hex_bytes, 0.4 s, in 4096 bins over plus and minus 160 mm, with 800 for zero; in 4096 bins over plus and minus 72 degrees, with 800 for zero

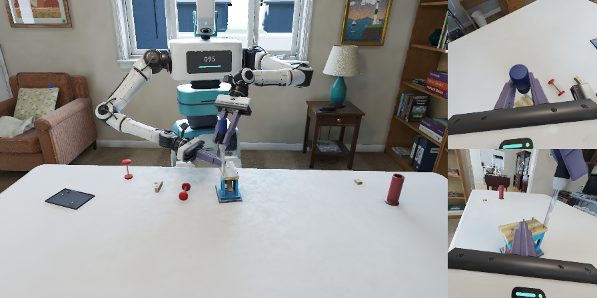R -6 525 1052, 88 20 -43, -44 0 -90, 0. L -10 395 966, -33 71 -63, -88 1 48, 30. Base. Camera 642, 0 40 91, 100 0 0

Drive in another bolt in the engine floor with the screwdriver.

800800800800800800FAF7CC7F9820800800800FFF800800800
